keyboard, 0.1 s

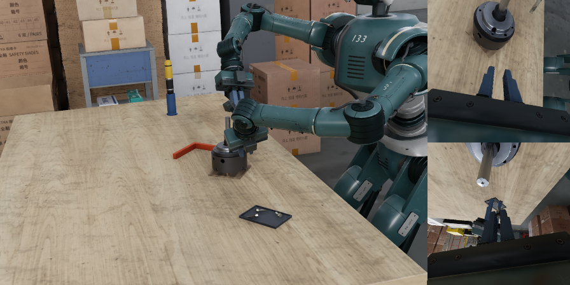R 52 453 1592, 10 80 -59, 88 21 43, 7. L 62 544 1493, 1 73 68, 96 -20 20, 18. Base. Camera 660, -2 32 95, 100 6 0

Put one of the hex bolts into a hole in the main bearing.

R> a2 r17 w7 i2 x7 L> d3 f7 s14 k4 q6 l4
